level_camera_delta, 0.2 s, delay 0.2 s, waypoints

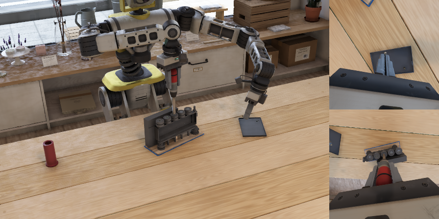R 5 729 1552, 0 100 -1, -78 0 -62, 31. L 301 927 1639, -32 95 -6, 40 19 90, 2. Base. Camera 1752, -2 47 88, 100 4 0

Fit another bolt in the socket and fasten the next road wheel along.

R500507500501501499490 L430471551509468558498 B500500500
